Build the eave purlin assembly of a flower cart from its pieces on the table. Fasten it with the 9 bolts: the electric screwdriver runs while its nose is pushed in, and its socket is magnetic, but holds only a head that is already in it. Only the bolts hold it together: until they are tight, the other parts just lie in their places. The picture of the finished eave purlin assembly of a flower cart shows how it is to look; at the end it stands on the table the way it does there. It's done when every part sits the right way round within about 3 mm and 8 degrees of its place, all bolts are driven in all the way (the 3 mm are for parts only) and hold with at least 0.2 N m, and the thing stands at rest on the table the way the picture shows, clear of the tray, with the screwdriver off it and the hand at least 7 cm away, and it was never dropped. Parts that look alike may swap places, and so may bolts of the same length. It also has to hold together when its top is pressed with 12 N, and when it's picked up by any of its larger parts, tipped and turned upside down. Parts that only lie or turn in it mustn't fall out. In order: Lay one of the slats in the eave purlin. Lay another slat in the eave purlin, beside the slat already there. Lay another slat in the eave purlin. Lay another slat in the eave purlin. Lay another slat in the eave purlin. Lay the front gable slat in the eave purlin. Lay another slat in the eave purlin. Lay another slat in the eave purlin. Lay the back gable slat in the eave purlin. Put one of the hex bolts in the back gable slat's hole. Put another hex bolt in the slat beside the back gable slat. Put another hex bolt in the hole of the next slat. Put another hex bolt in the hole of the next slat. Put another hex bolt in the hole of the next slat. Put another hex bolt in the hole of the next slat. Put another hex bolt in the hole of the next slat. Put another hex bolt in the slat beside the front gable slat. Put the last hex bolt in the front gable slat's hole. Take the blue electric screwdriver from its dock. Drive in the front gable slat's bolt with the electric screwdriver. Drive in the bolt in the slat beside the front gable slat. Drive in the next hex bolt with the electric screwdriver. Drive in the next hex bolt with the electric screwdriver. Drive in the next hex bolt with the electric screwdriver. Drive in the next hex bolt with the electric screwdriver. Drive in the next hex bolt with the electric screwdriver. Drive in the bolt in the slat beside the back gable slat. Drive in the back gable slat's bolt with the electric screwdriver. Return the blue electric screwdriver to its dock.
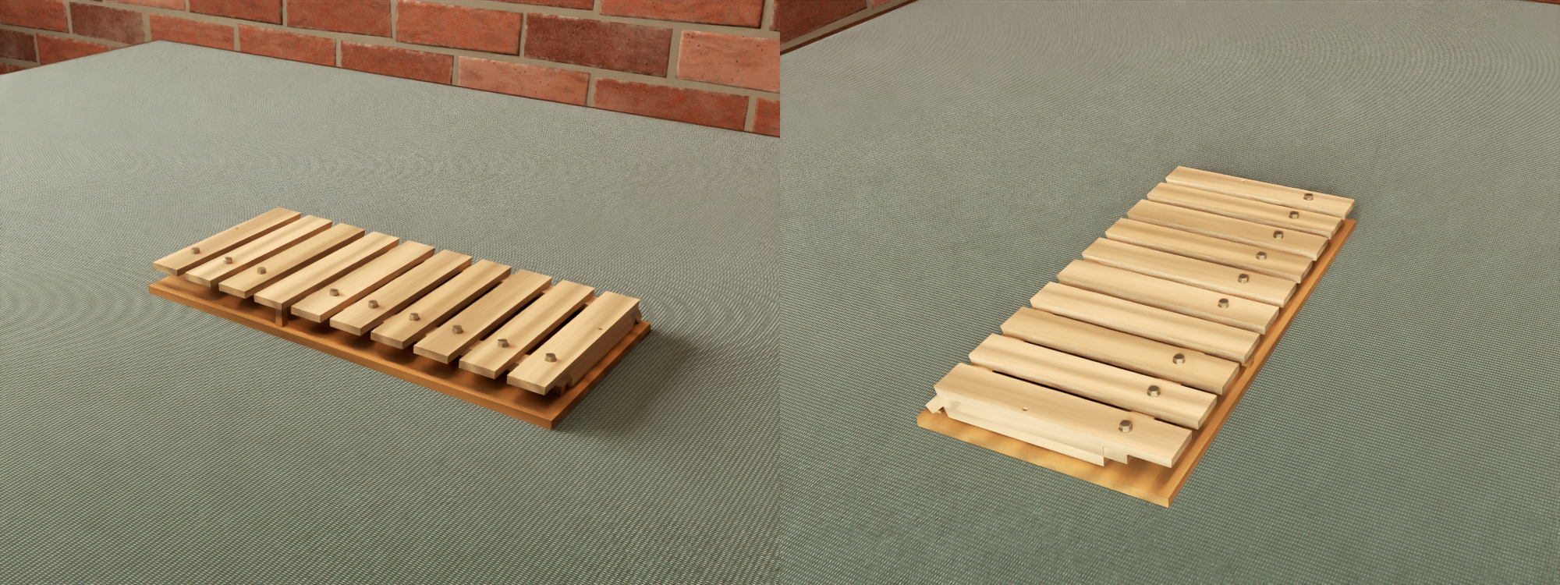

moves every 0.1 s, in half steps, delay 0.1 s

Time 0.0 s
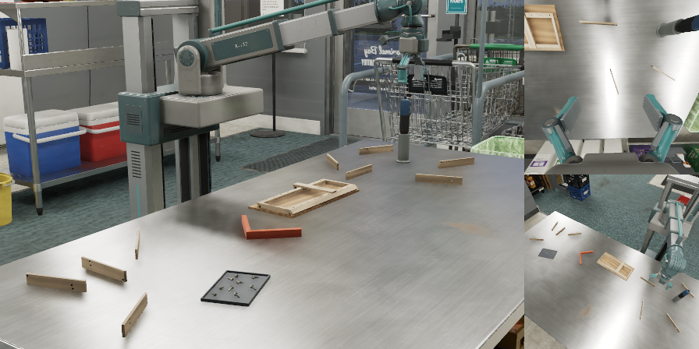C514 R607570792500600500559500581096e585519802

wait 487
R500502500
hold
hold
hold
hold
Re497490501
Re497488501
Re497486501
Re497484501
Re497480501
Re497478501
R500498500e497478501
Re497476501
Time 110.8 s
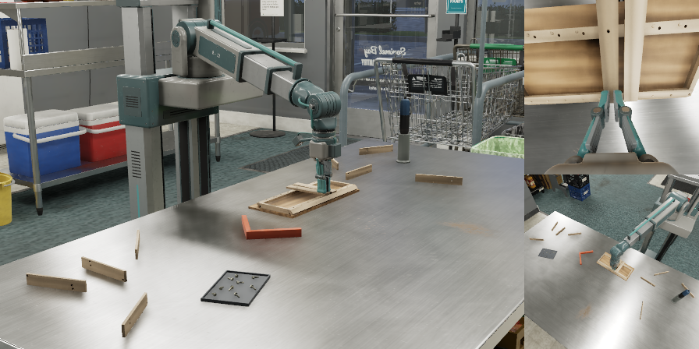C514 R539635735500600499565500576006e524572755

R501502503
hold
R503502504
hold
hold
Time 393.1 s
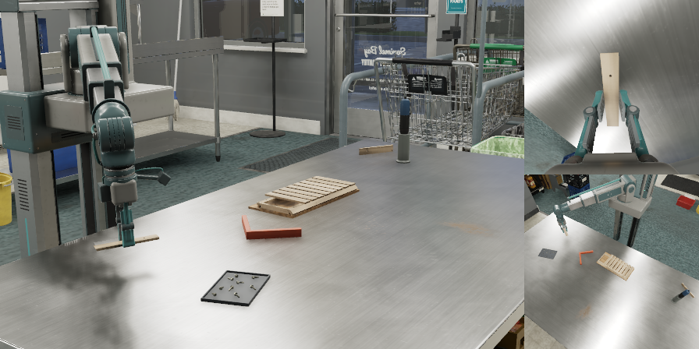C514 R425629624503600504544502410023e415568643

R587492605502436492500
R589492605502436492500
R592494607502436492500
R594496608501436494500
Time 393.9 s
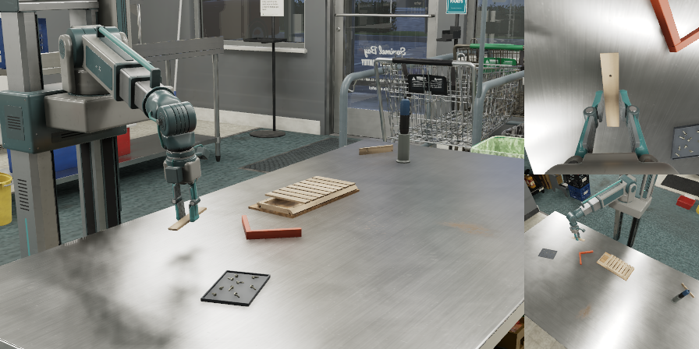C514 R454628658506600507592497462023e437566673

R594498613500436491500
R594498613500436491500
R593498612501436489500
R591500606501436489500
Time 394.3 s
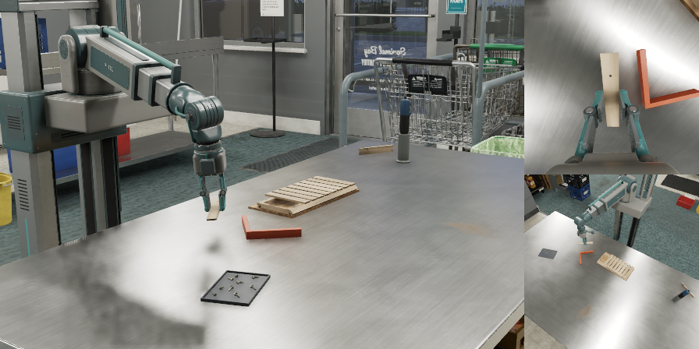C514 R470627676507599509600493497023e448565688

R590502604501436489500
R591502602498436490500
R591504602498438490500
R591506602497438488500
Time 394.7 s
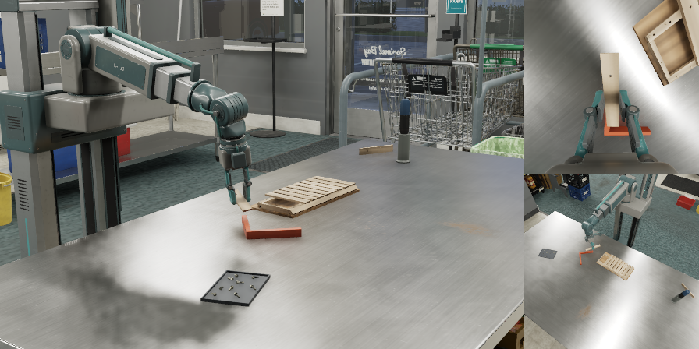C514 R484627693509599511594488532023e459565701

R591510602499438488500
R588512598499442488500
R581514590498448490500
R568514575498456490500
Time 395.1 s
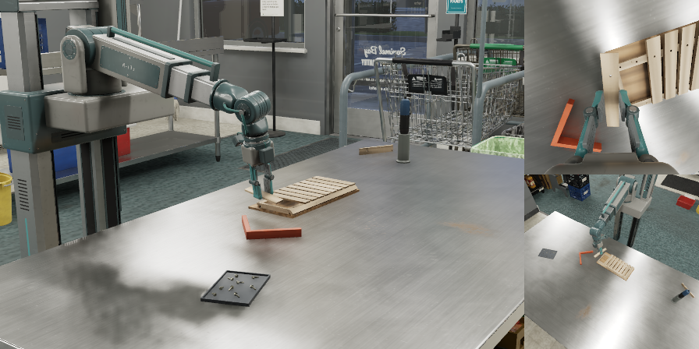C514 R499629709510599513577484561023e471567713

R550516558499466493500
R533514538500478496500
R519512520499488497500
R509508509501494498500
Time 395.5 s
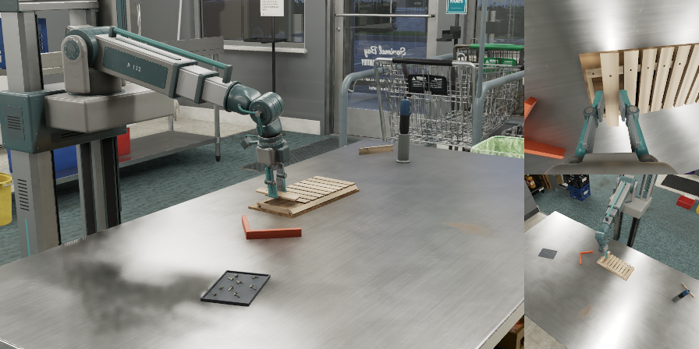C514 R507631718511598514564482575023e478569721

hold
hold
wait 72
R501506498498500499500
R501510498499500497500
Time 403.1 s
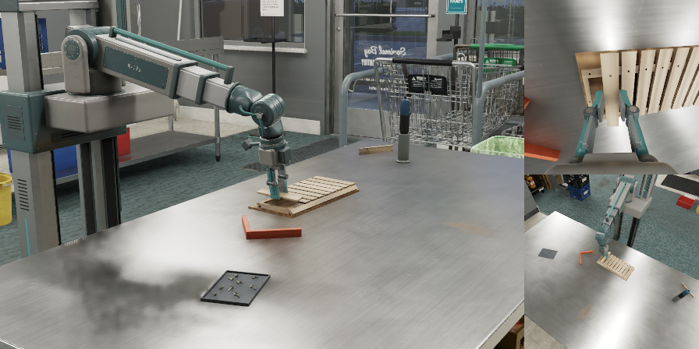C514 R507632719512598515562481576023e479570722

R501514498
R500514500
R502512501
R502510501
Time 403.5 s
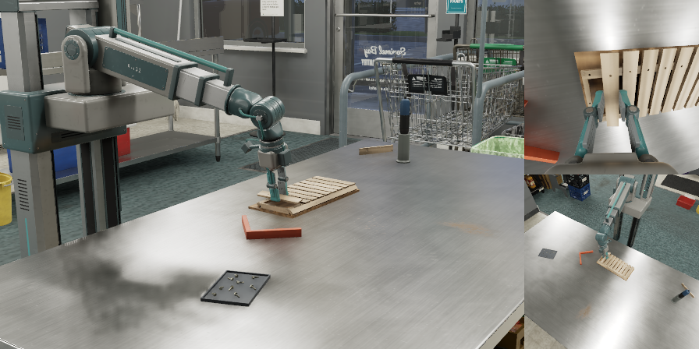C514 R508634719513598515562481576023e479571722

hold
R501506498
hold
hold
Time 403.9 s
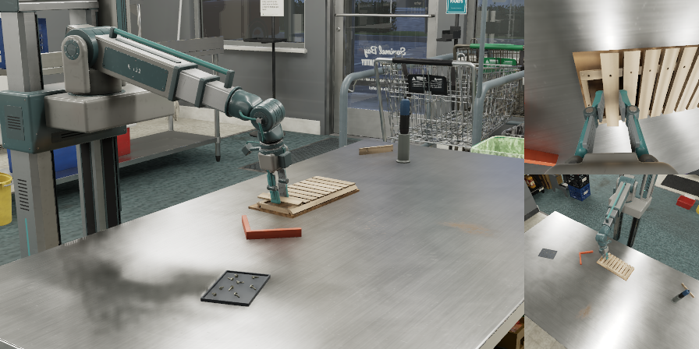C514 R508635719513598515562481576023e479573722

hold
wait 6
R502500501500500500515
R502500501500500500506
hold
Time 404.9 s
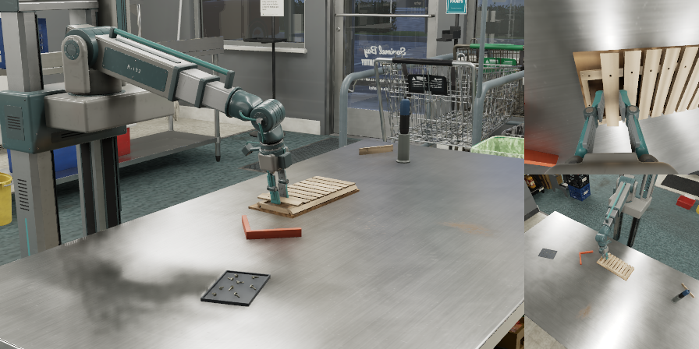C514 R508636719512598515562481576024e479573721

hold
hold
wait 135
R499496502
R498482504
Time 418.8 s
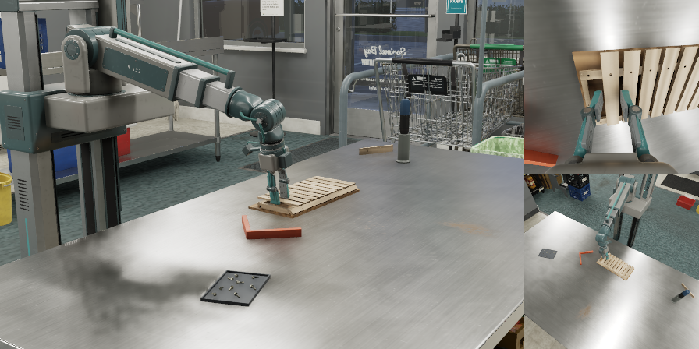C514 R508636719512598515562481576029e480573722

R506468516498496499500
R521458544496492498500
R539458575496486500500
R552466603496482500500
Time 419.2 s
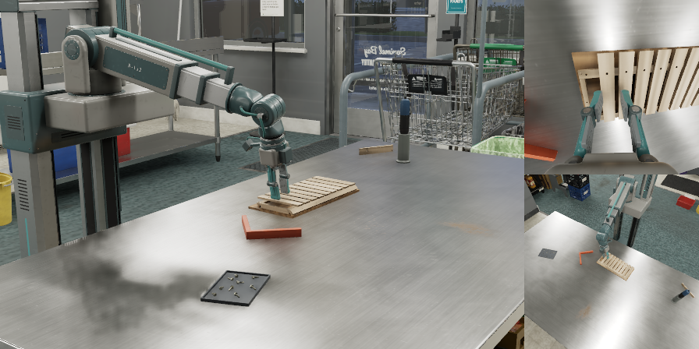C514 R509632721513598514561481577029e480569724

R560474618496478500500
R565480623496476500500
R567482624496476500500
R568486624496476500500
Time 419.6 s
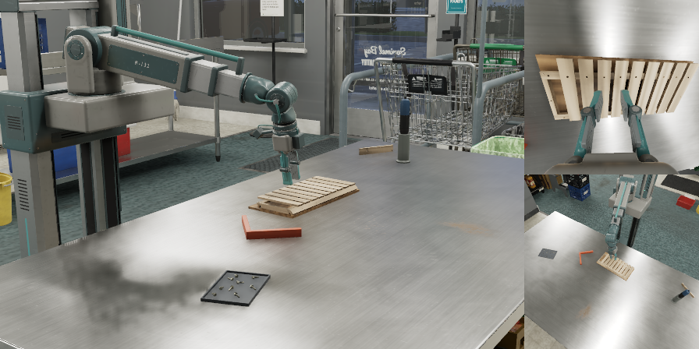C514 R518627738511599512552484584029e488565739

R567488624496476498505
R565492623496476498500
R563494622496476500500
R561496621496476500500
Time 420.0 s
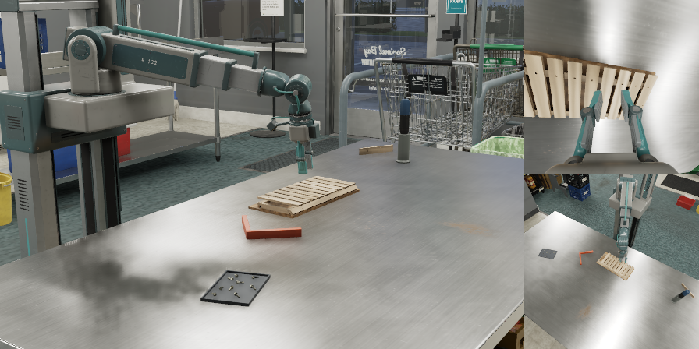C514 R529625758509599511540486591035e499563756

R561498621496476500500
R560498623496476500500
R563498626496476500500
R566496630496476500500
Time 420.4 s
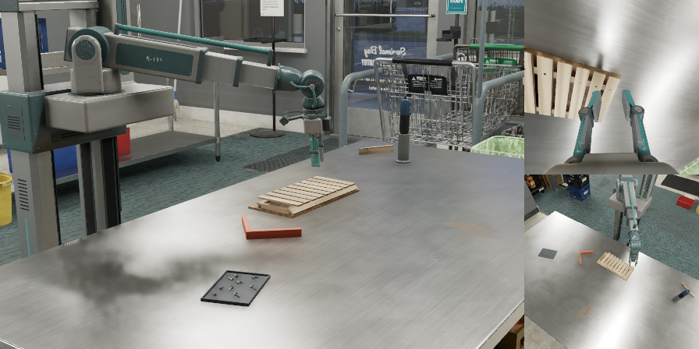C514 R538624778508599509528489595034e509563773

R569496629496476500500
R568496626497476501500
R567496624497476501500
R566496621497476501500
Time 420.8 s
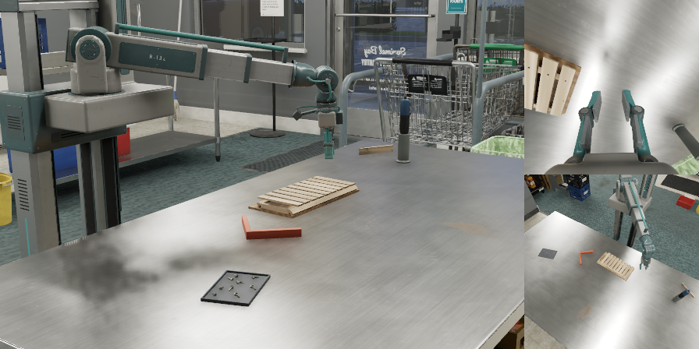C514 R549623798506600507515492599034e521563792

R566496621497476501500
R565496623497476501500
R563496626497476501500
R560496627496476500500
